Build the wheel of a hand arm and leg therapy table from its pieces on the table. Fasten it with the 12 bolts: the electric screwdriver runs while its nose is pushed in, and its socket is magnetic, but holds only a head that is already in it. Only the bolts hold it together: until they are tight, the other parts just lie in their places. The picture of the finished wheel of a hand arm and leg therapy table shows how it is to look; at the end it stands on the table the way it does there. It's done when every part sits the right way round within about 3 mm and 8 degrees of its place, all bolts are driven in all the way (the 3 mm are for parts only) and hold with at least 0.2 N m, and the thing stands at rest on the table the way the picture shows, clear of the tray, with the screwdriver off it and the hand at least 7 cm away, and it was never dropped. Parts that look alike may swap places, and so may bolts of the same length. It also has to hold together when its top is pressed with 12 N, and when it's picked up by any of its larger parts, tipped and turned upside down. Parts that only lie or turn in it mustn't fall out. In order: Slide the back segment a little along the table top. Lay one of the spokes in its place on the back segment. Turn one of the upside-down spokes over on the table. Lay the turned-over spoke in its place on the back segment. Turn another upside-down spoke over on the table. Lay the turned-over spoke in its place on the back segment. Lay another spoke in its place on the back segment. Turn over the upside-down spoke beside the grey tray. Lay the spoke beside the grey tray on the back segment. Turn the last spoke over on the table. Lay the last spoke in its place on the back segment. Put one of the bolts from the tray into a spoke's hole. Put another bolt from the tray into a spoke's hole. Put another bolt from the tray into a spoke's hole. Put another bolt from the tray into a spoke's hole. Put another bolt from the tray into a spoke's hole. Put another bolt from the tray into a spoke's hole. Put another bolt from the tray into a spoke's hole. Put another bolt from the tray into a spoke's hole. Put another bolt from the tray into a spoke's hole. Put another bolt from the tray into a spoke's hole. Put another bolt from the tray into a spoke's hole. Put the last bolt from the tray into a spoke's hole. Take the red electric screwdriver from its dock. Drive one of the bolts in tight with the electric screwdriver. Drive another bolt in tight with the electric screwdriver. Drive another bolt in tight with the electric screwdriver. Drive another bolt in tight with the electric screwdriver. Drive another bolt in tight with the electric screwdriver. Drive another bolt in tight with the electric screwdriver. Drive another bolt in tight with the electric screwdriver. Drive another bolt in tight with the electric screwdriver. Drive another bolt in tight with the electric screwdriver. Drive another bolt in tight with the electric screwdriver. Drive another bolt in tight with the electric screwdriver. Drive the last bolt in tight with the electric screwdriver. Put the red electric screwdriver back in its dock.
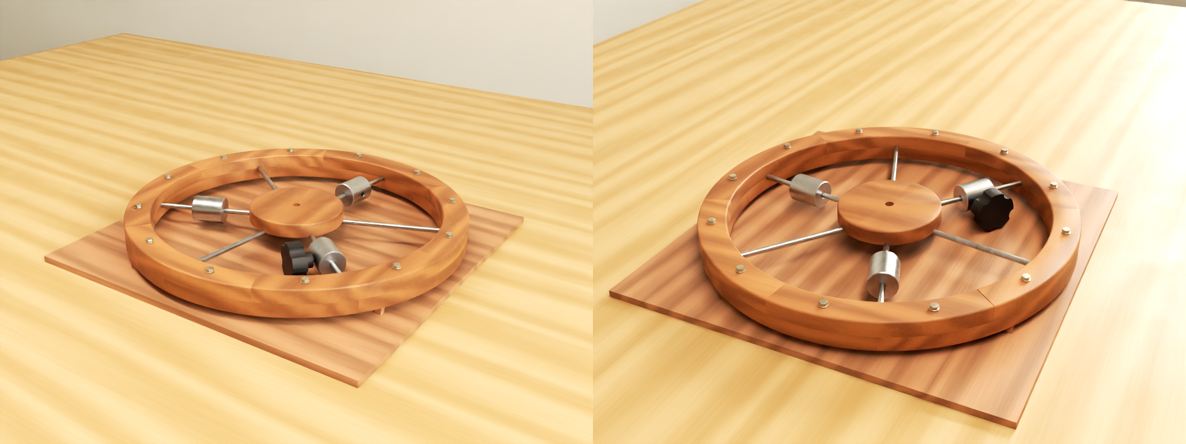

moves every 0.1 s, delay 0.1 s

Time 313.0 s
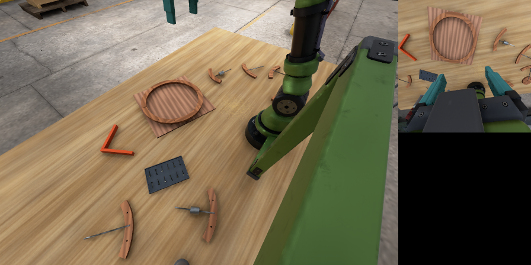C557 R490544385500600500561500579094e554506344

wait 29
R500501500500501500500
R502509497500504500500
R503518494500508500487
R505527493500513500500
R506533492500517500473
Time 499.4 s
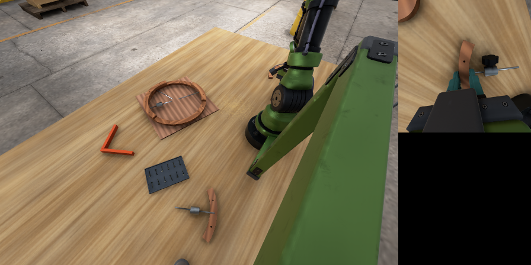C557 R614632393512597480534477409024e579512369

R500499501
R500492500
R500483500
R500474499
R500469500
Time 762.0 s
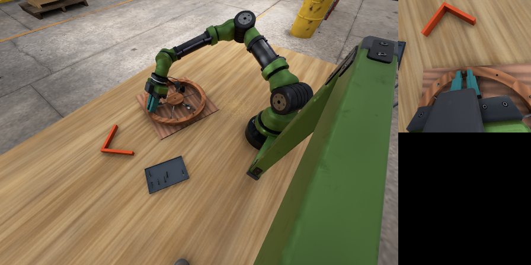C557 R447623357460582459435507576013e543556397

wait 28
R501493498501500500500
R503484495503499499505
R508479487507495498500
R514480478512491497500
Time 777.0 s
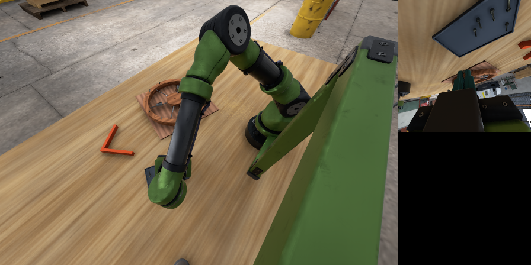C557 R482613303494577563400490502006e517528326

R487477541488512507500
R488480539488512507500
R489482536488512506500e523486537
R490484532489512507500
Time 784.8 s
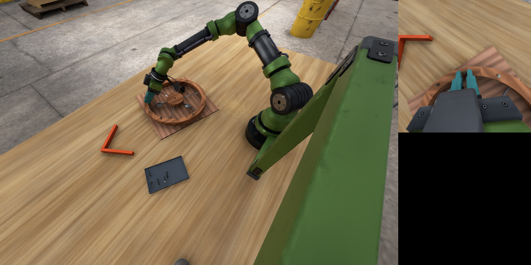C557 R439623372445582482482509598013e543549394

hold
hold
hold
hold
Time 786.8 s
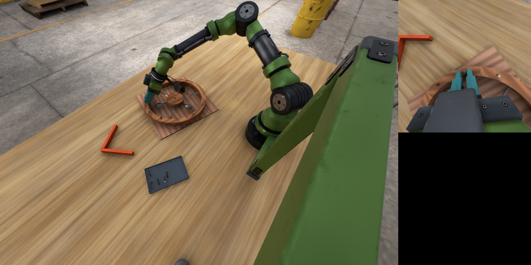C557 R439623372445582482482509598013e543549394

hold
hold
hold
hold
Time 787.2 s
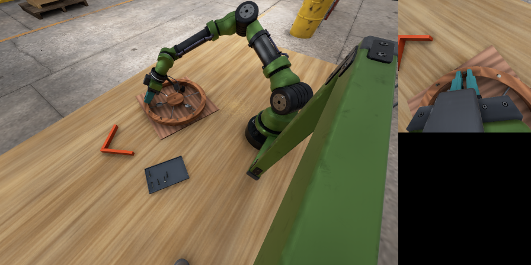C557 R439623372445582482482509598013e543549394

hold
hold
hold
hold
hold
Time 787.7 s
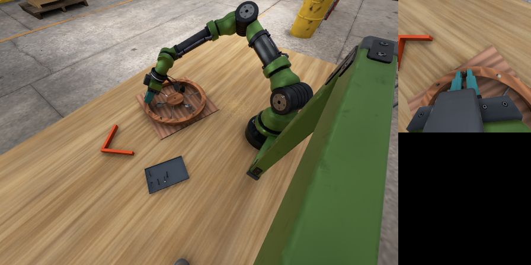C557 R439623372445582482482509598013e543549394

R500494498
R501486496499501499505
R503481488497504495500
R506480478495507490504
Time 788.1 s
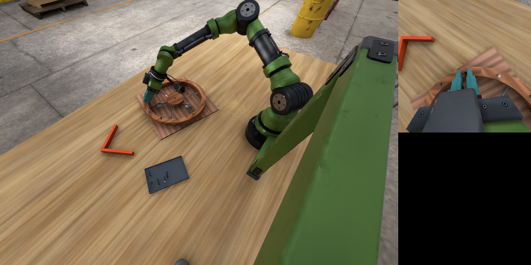C557 R440619371446582482484511598013e543545392

R507483470494509488500
R507489468493510487500
R508493467493510487500
R508494467493511487504
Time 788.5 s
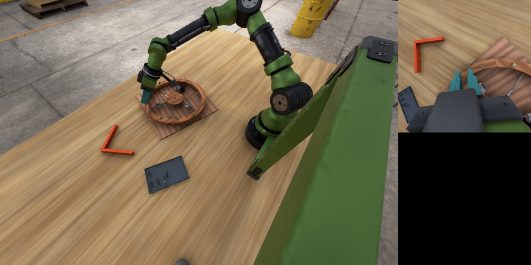C557 R443613358459589481500521598017e538538384

R508495468493510486500
R507497469493510486506
R507498469493510487500e486501489
R507498469493510487500
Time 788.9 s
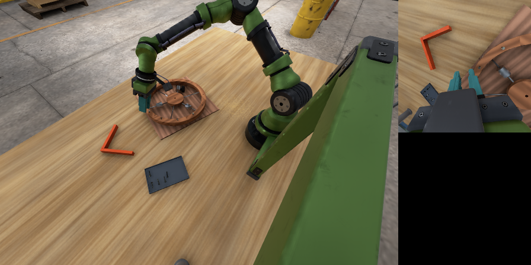C557 R446611344474594477520529594023e532536378

R507499470493510487500
R507499471493510487500
R507500471493510487500
R508500470493510487504
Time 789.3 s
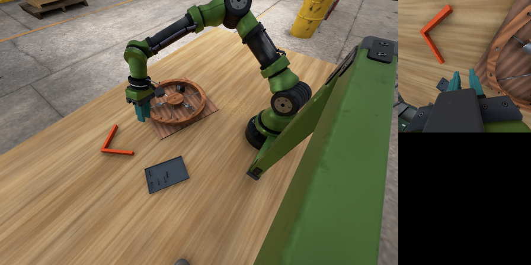C557 R450610330491594468543532584023e526537373

R507499469493511487500
R507499469493511487500
R507500470493510487500
R507500470493510487504
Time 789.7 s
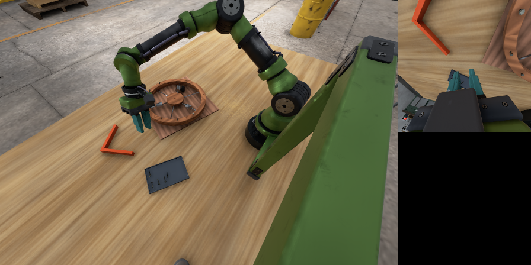C557 R453610316504591459562530573023e521539368

R506500470493510487504e488512495
R506501469492510487504
R506502469492510487504
R507503469493510487497
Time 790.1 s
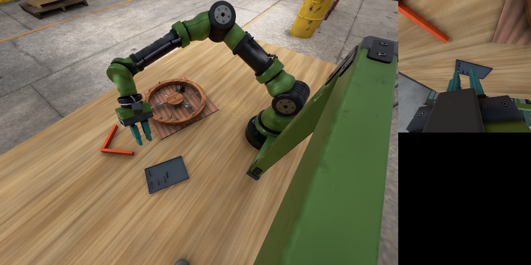C557 R456610303514584448577523559027e516544365

R507505469493511487500
R506507468493511487500
R505509466493510487500
R504511465493510487500
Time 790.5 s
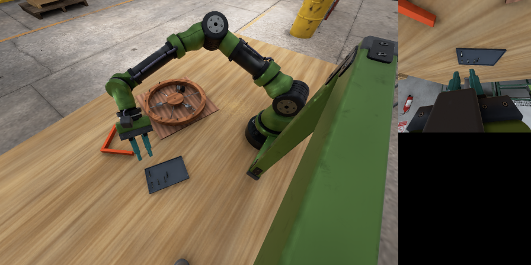C557 R458613291520576439588513545024e511549362

R505516466493509488500
R505522470494509490500
R503523480496506493500
R502519491
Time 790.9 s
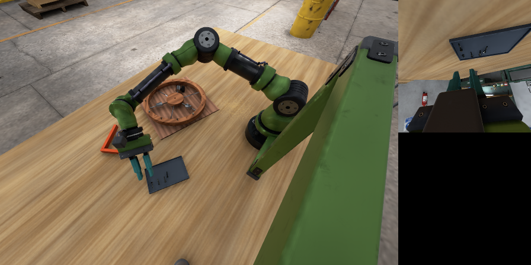C557 R460621277524566429595501533024e506557359

R500512498
Re499505502
hold
hold
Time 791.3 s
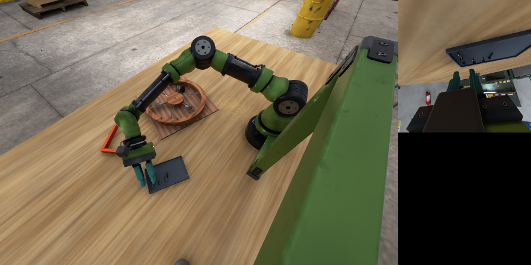C557 R460625276524565428595500532024e506560359

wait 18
R500500500500500500495
R501501500
R502503500500500500495
R502505501
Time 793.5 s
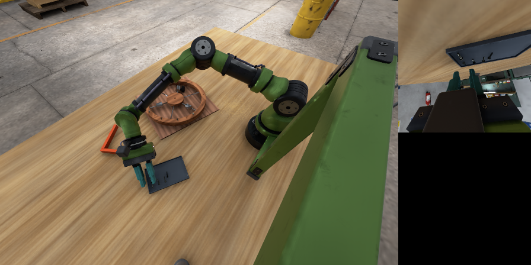C557 R461625276524565428595500532021e506560359

R501506501500500500495
R500505500500500500495
R500505500
R500504500500500500495
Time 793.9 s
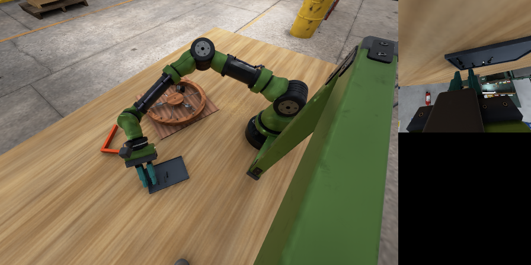C557 R461628276524565428595500532015e506561360

R500503500500500500495
R501502500500503500500
R501501501500508500500
R501500501500510500500
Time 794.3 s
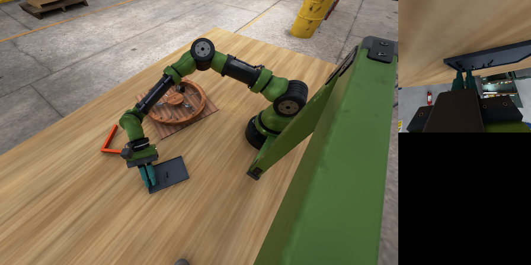C557 R461629276520565427596500527010e507561361

R501499501500509500500
R501500501500506500500
R501502501500503500500
R500503500
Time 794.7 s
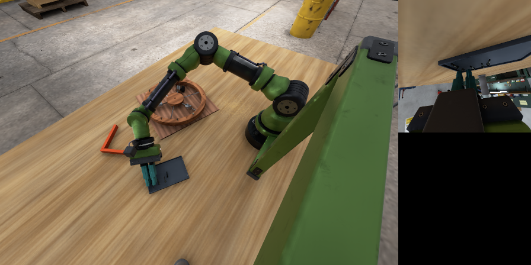C557 R462629276513565426598500517010e508559364

R500503500
R500502500
R500501500
R500501500500500500497
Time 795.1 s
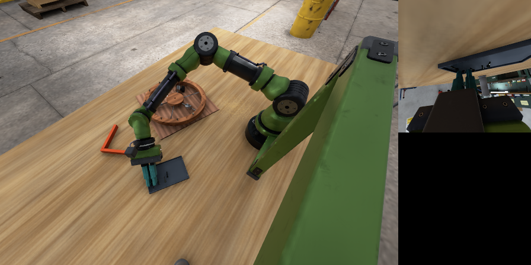C557 R462630276513565426599500517010e508559364

hold
hold
R500500500500500500497
hold
hold
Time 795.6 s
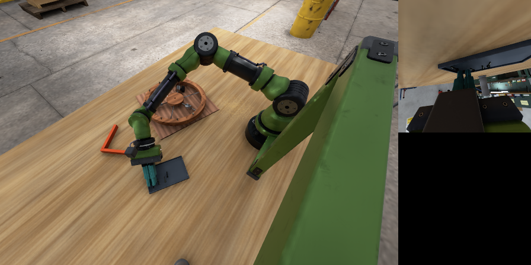C557 R462630276513565425599500517006e508559364

R500500500500500500504
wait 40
R500493501
R500484504501500500500
R500476513504500501500
R501473525508500502500e515470505
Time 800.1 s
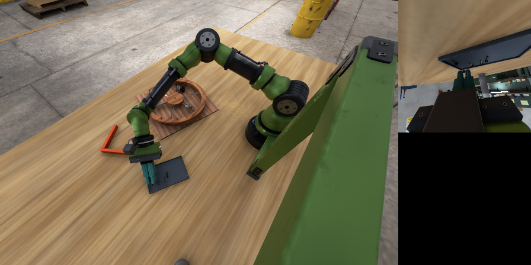C557 R462622280512569428599501517006e511554365

R502474537512500503500
R503477545514500503500
R503482550516500503500
R503486552517500503500e523470501
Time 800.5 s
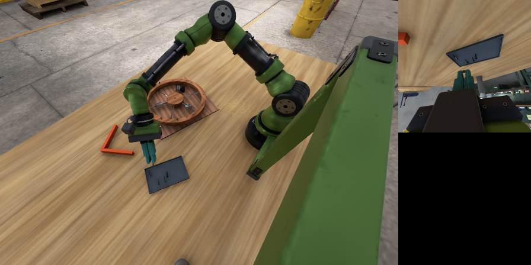C557 R463613300508583445599502517006e520538366

R503490554517500503500
R503494555517500503500
R502496556518501503500
R501497555518501503500
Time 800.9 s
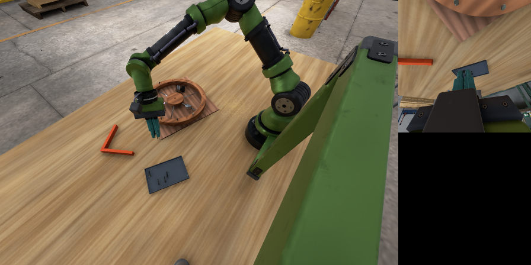C557 R464610321503593465599503516006e530527366

R501498554518500504500
R501500554518500504500e513488495
R501502554519500504500
R502503555519501504500
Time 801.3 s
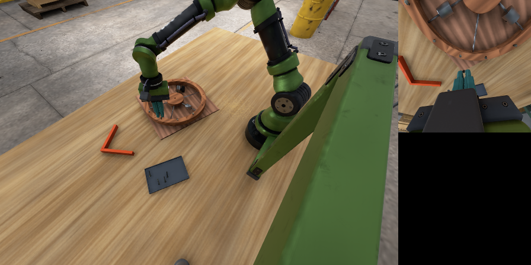C557 R464610348497600495598504517006e536521363

R502501556518501504500
R502500557518501504500e508494498
R502500556518500503500
R501501555518500503500
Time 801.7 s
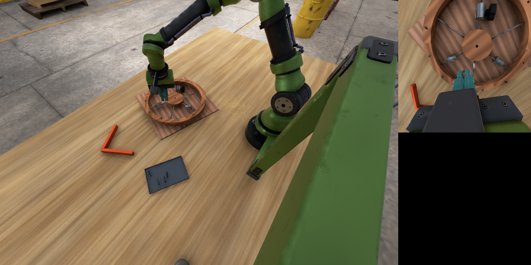C557 R465611369492598518598505517006e539518362

R500500555517501504500
R501499555516501504500
R502500555516500504500
R502503553516500503500e498504506
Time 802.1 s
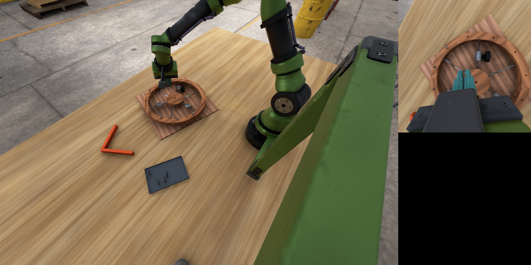C557 R466611394487590541598506518006e539518362

R502508548513500503500
R502513542510500503500
R502516528506500502500
R500516513
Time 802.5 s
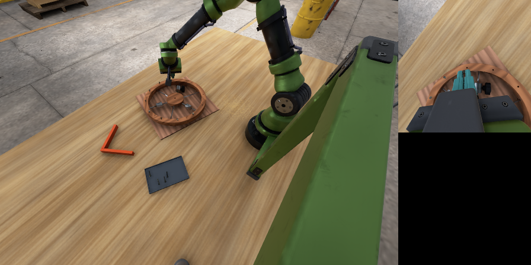C557 R467616411484582554598507519006e537522365

R500511504
hold
hold
hold
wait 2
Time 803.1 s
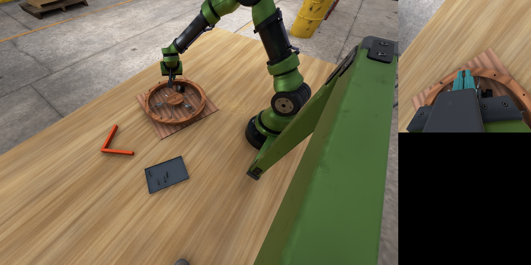C557 R467618412483582555598507519006e536523366

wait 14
R500503500500500501500
R499508500500500503500
R500509500499500504500e497501498
R500505499
R500501500500500501500
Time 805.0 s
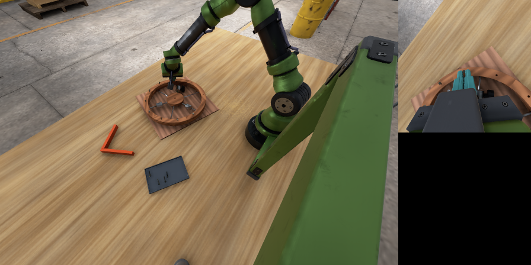C557 R466621412480582554598511519006e535523366

hold
R500500500
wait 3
R500501500
R500502500
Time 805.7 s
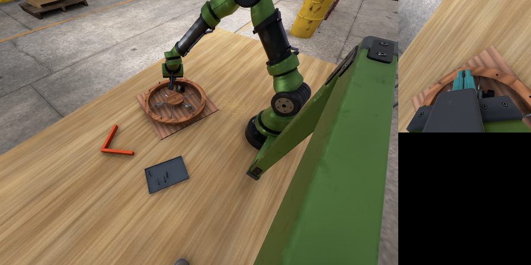C557 R466621412480582554598512519006e535523366

R500503500
hold
R500502500
R500502500500500500515
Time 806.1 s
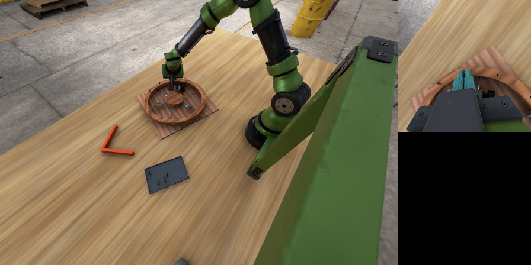C557 R466622412480582554598512519006e534524366

R500501500500500500507
hold
R500500500
hold
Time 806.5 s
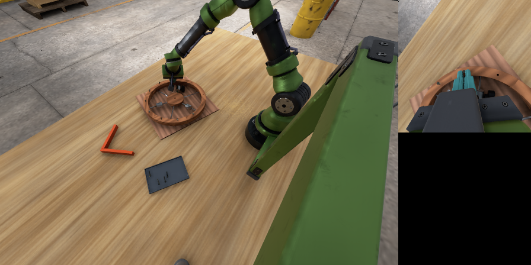C557 R466623412480582554598512519017e534524366

hold
hold
hold
hold
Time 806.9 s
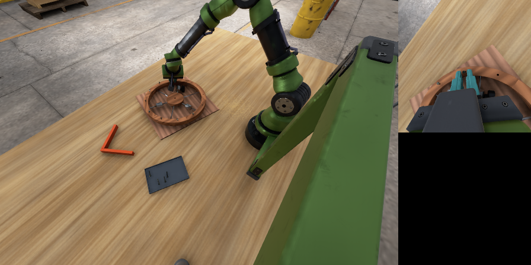C557 R466623412480582554598512519013e534524366

hold
hold
hold
hold
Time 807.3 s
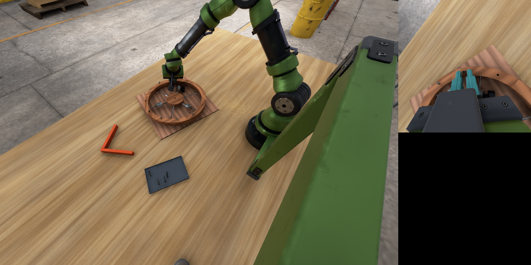C557 R466623412480582554598512519013e534524366

hold
hold
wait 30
R500496498
R500488495500499499500
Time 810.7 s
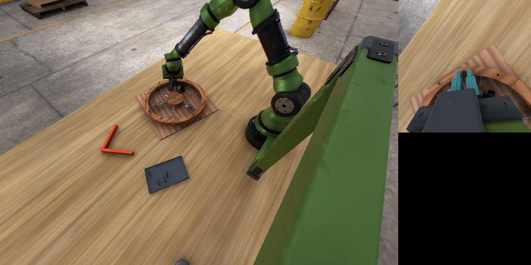C557 R466623412480582554598512519013e534524366

R500483489501495497504
R501483481502490493500
R500485474502486490500
R500489472503485489500
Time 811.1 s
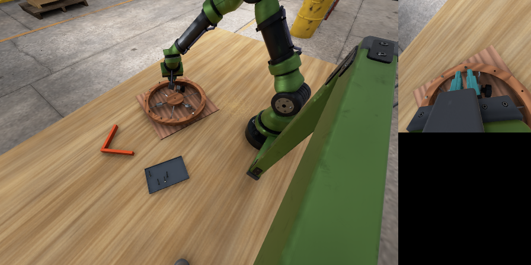C557 R467616406480582554596504529017e537519361

R500492472503484490500
R500494472503485490500
R499495472503485490500
R499496473503485489504
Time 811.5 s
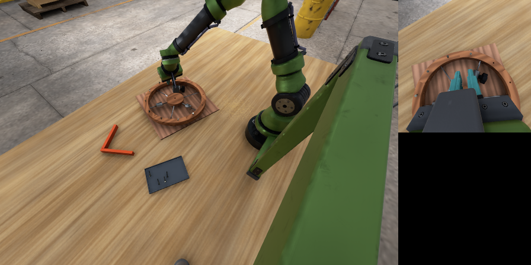C557 R466612393480583553586488550017e538516356

R500497474503484489500
R500497475503484490500
R500498475503485490500
R500498476503485490500
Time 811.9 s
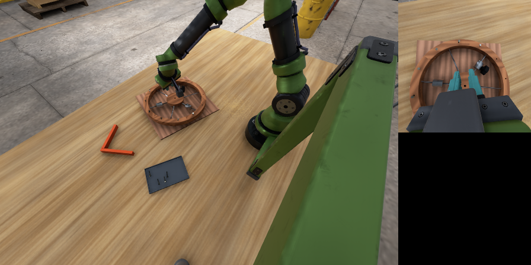C557 R466611382481583552568473568021e538514352

R500497476503485490500
R501497475503485490500
R501499475503484490500
R501500476503484490505
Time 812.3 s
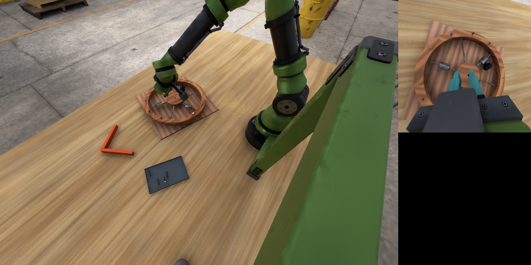C557 R467610371481583552546461580021e538513349

R500500477504485490503e497501497
R500500477504485491500
R500500477504485491500
R500499477504484490500
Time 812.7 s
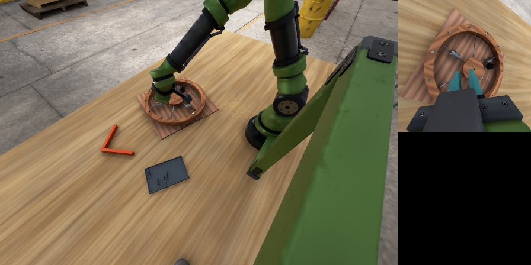C557 R467610360481583552517450585024e537514346

R499500477503484490500
R499501477503485490500
R499501477504485490500
R499500477505484491500
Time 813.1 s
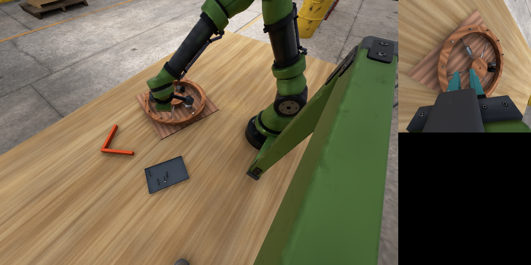C557 R467610351481583552492446584024e534514343

R500500478504484491500
R500501478504485490500
R500500477505485490500
R500499477505485490500
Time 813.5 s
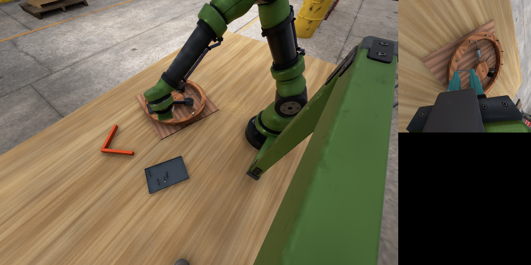C557 R467610340481582554461443573024e532515339

R500499477504485491500
R501499477504485491500
R501499478505484490500
R500500478505485490500
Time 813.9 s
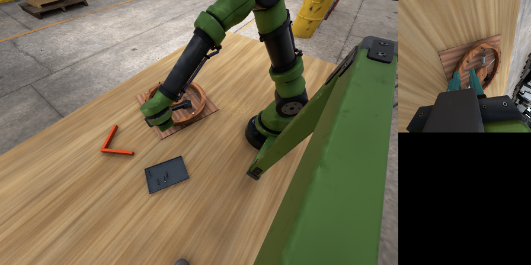C557 R467609331480581555441445559024e529517335

R500500478505485491500
R501501477505485491500
R501502477505485490500
R500502476505485490500
